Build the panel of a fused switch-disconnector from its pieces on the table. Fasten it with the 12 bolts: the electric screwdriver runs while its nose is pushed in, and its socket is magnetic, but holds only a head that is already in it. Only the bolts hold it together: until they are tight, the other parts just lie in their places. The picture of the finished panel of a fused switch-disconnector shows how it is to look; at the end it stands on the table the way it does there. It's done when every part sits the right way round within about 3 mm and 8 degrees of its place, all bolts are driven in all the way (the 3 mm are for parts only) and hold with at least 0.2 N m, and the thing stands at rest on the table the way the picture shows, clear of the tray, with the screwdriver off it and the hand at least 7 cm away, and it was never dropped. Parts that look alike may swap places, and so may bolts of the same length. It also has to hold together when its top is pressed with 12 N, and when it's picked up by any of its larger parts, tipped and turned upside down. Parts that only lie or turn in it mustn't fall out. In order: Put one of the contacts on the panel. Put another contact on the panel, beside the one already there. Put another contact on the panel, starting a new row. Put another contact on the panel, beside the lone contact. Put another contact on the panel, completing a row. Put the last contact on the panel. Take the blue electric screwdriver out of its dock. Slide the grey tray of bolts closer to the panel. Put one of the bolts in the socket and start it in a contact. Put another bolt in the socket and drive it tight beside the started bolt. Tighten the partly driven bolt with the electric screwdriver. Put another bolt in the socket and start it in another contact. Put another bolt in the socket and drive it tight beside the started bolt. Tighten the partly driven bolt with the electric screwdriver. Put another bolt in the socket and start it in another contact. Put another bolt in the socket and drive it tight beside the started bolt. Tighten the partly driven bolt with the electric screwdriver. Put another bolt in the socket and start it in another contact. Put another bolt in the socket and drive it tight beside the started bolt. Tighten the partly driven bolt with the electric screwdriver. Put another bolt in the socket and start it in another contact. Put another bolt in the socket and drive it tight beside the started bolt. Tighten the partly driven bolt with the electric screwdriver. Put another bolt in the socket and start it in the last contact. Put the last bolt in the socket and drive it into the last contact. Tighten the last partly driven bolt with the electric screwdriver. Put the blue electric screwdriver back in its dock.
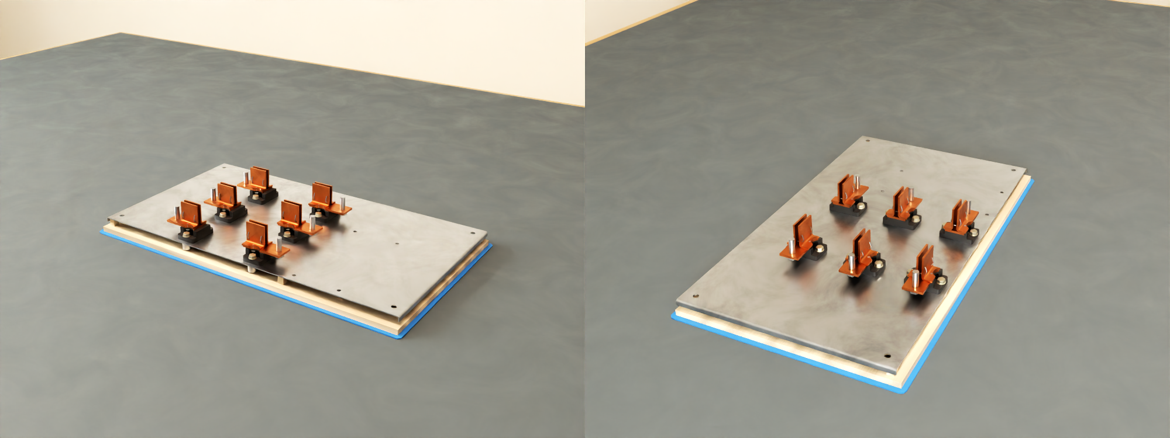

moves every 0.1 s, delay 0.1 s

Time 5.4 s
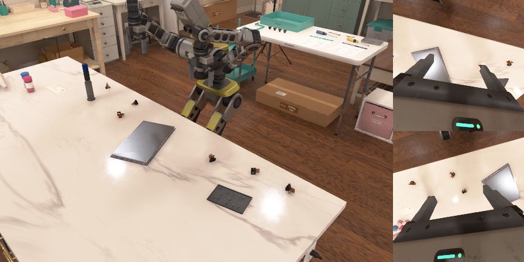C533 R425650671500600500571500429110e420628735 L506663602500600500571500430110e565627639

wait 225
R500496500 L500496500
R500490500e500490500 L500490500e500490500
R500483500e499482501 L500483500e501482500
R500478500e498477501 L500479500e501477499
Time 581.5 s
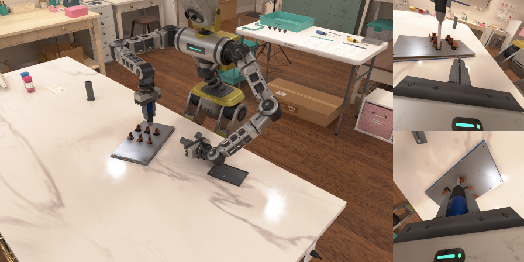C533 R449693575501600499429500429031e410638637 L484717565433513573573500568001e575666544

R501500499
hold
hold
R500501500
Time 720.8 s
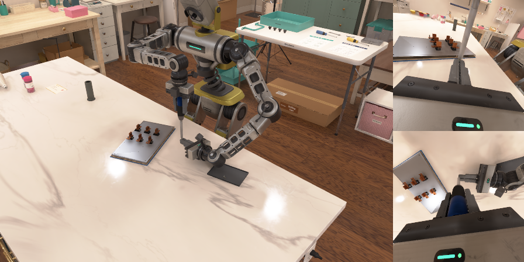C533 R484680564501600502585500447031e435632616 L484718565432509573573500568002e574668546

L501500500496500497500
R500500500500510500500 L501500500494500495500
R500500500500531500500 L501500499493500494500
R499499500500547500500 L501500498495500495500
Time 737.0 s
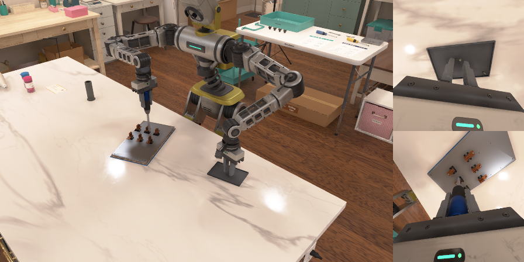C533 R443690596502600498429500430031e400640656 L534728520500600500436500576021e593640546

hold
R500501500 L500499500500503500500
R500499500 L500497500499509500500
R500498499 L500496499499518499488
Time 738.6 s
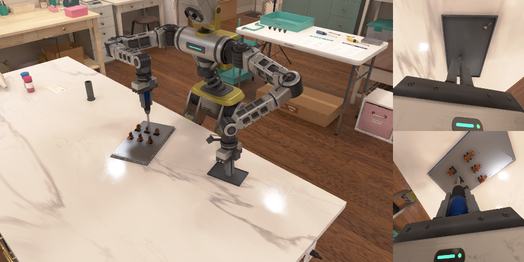C533 R443690596501600498429500429031e400641655 L535727517507599492571501570008e591639545

R498499501
R498500499
R501500498
R502500498
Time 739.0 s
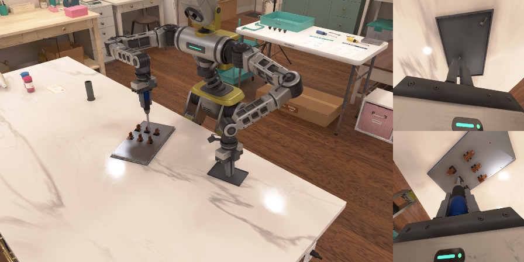C533 R443690596502600498429500430031e400641656 L535727516507599492577500564008e591640545

R501500500
hold
R500500501
R500500500
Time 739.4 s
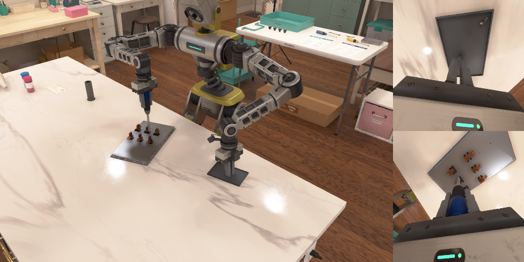C533 R443690596501600498429500429031e400641655 L535727516507599492576500564008e591640545

hold
hold
hold
hold
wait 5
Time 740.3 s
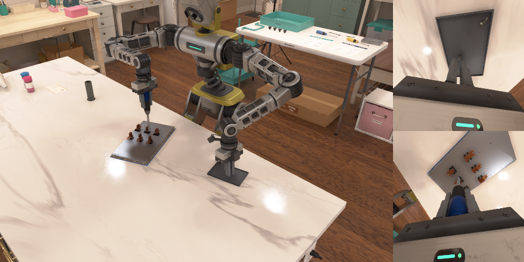C533 R443691596501600498429500429031e400641655 L535727516507599492576500564008e591640545

hold
hold
hold
hold
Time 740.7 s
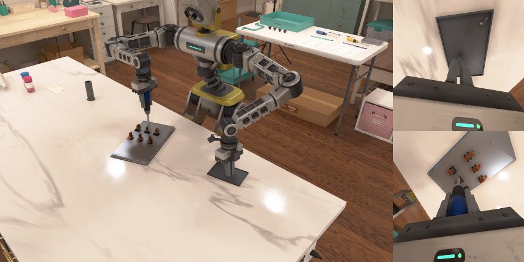C533 R443691596501600498429500429031e400641655 L535727516507599492576500565008e591640545

hold
hold
hold
hold
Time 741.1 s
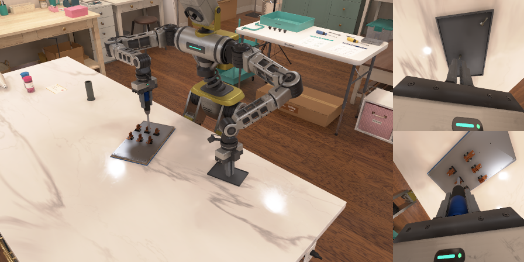C533 R443691596501600498429500429031e400641655 L535727516507599492576500565008e591640545

hold
hold
R500500500 L500501500
L501504500
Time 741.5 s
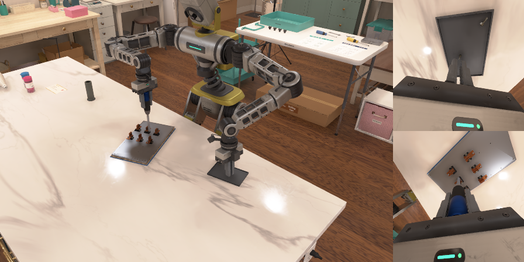C533 R443691596501600498429500429031e400641655 L535727516507599492576500565008e591640545

R500501500 L501506500
R501501500 L500506500
L500504500
R500500501 L500503500
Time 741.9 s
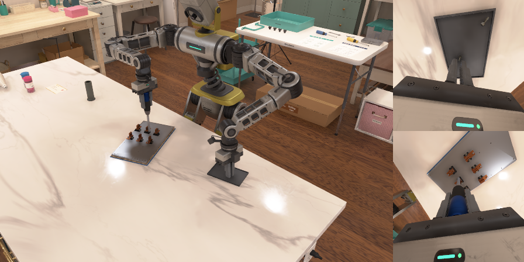C533 R443691596501600498429500430031e400641655 L535729516506599492576500564008e591640545

hold
R498500500 L500502500
R499500499 L500502500
R500500499
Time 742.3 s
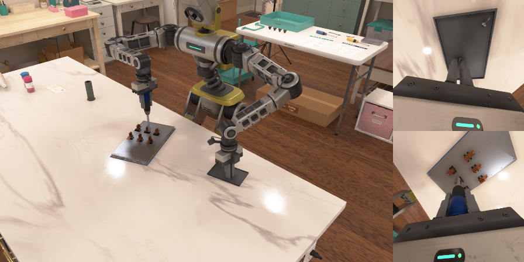C533 R443691596502600498429500429031e400641656 L535730516507599492576500564008e590640544

R502500499 L500501500500500500503
R502500501 L500501500500500500503
R502500502 L500501501500500500491
R500500501
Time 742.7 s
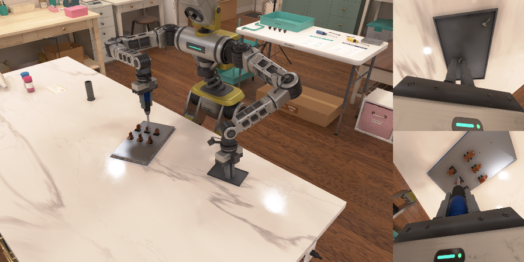C533 R443691596501600498429499429031e400641655 L535730516507599492576500565011e590640544

R499500500
R500500499
L501501500
hold
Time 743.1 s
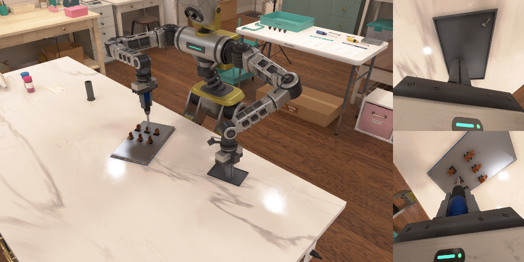C533 R443691596501600498429500430031e400641656 L535730517507599492576500564001e590640544

hold
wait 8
R500501499
R500502499
R500503500
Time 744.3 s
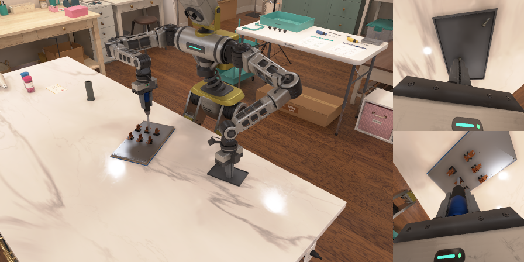C533 R443691596501600499429500430031e400641655 L535730517506599492576500564001e590640544

R500504500
R500504500
R500504500
R500504500
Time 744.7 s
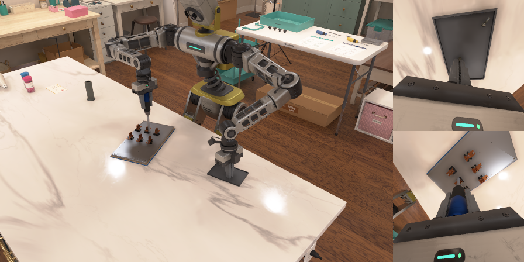C533 R443692596501600498429500429031e400642655 L535730517506599492576500565001e590640544

hold
hold
R500504500
hold
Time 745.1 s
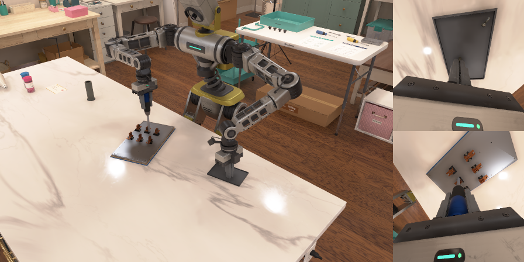C533 R443692596501600498429500429031e400642655 L535730517506599492576500565001e590640544

hold
hold
hold
hold
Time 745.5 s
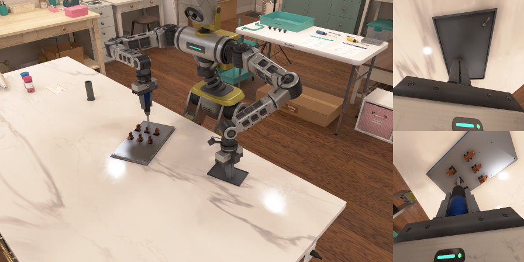C533 R443692596501600498429500429031e400642655 L535730517506599492576500565001e590640544

hold
hold
hold
R500502500
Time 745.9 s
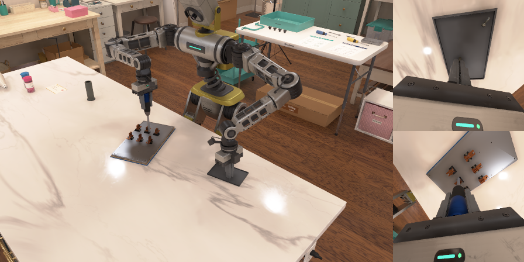C533 R443692596501600498429500429031e400642655 L535730517506599492576500565001e590640544

R500501500
hold
R500500500
hold
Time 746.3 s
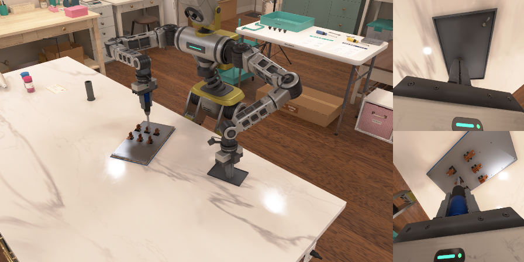C533 R443692596501600498429500429031e400642655 L535730517506599492576500565001e590640544

hold
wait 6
L500500500
R501503500 L500494499
R501504500 L497488502502500501500
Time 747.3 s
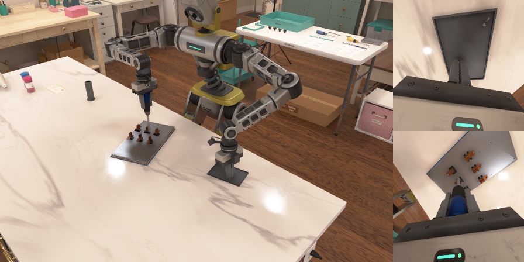C533 R443692596501600498429500429031e400642656 L535730517507599492576500565001e590640544

R501505500 L486486512509500507500
R500506500 L474487524517500514500
L464490534524499521500
L458494540528499524500e496502498
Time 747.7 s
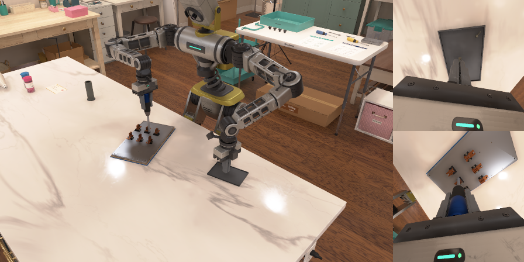C533 R443693596501600498429499429031e400642655 L530725522496600504576500565001e592639545

L456496541530499526500
L455496540530499526500
L456495540530499526500
R500504500 L457493540530499526500
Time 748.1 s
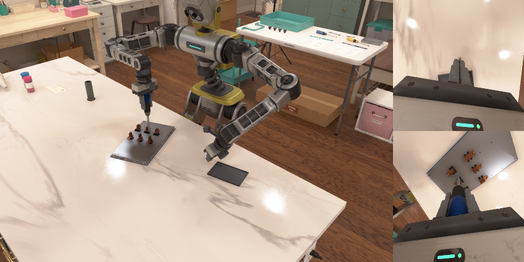C533 R443693596501600498429499429031e400642656 L511723539461581543575501566001e588643544

L458490540531499526500
L459489539529498525500e476534499
R500504499 L465491534525498521500
R500504499 L472493528519499516500
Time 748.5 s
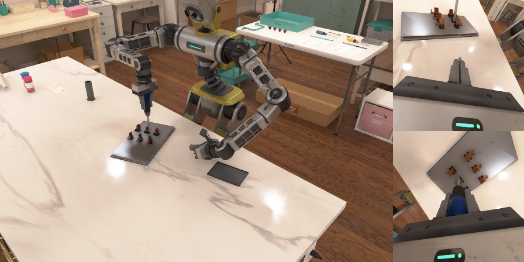C533 R443693596501600498429500429031e400642656 L493719556437536569574500567001e579655542

R500504500 L481496519511499509500
L489499511
L496500505
L499501501500500500500
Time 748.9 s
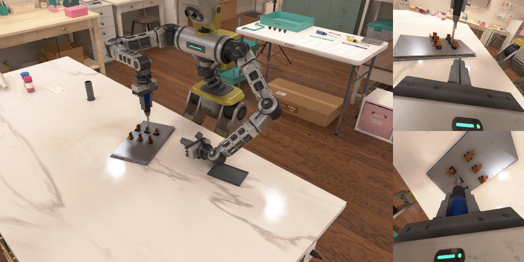C533 R443693596501600498429500429031e400642655 L484717564432513573573500568001e574664543

hold
L500500500
hold
hold
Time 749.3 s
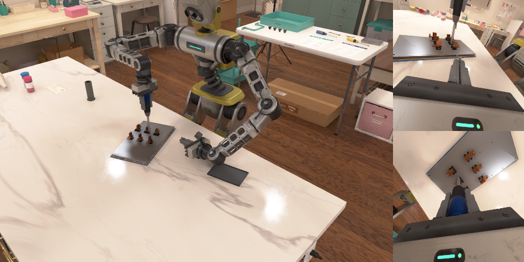C533 R443693596501600498429500429031e400642656 L484717565432513573573500568001e573664544

hold
hold
hold
hold
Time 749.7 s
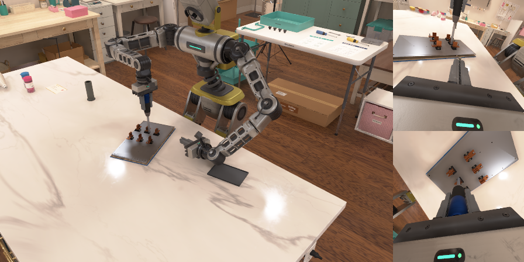C533 R443693596501600498429500429031e400642656 L484717565433513573573500568001e574664544

R500504500
hold
hold
R500503500
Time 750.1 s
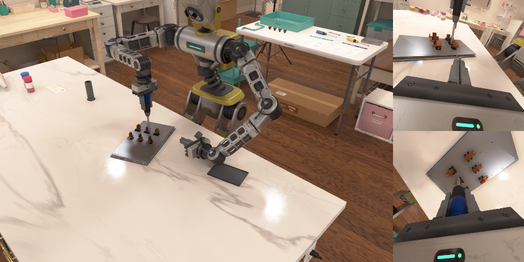C533 R443693596501600498429500429031e400642656 L484717565433513573573500568001e574664544

R500502500
R499500500
R499500500
R499500500
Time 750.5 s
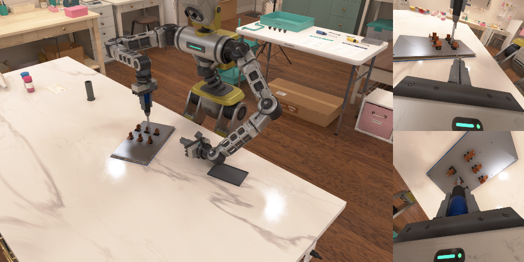C533 R443693596501600498429500429031e400642656 L484717565432513573573500568001e574664544

hold
R500501500
hold
hold
hold
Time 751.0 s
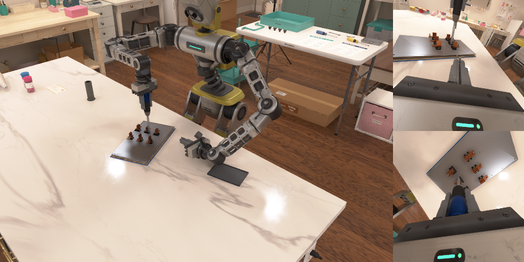C533 R443693596502600498429500429031e400642656 L484717565433513573573500568001e574664544

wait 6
R500500500
R500495500
R499488500
R496476501
R493473502
R487488505
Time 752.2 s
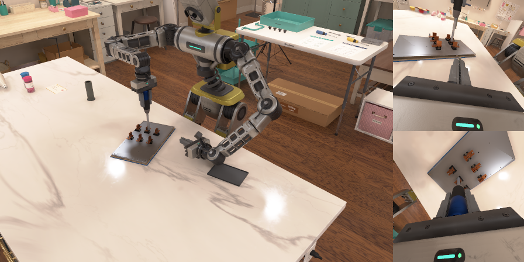C533 R442688596502600498429500429031e400639656 L484717565433513573573500568001e574664544

R483507507
R488516505
R496514502
R500509500
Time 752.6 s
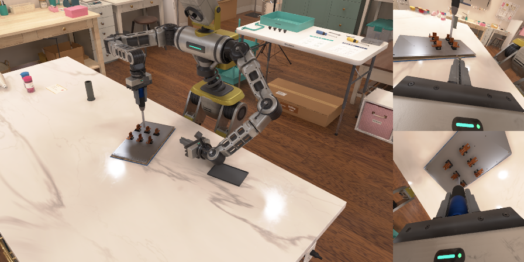C533 R437688598502600498429500430031e398639661 L484717565433513573573500568001e574664544

R500504500
R500502500
R501502500
R501502500
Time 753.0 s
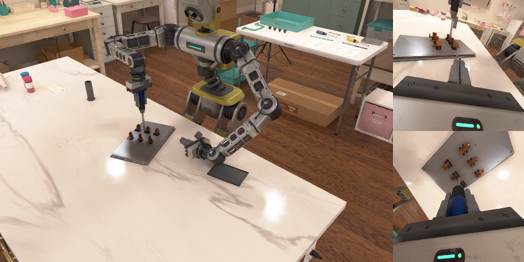C533 R436691598501600498429500429031e398641661 L484717565433513573573500568001e574664544

R500501500
R501501499
R502501499
hold
